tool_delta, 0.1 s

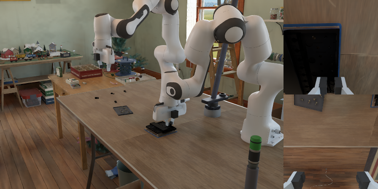R -211 311 1520, 0 100 0, 53 0 -85, 80. L 140 596 1398, 0 100 0, 85 0 53, 11. Camera 635, -1 30 96, 100 2 0

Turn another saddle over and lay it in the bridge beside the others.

R500500500 L500500503500500500496
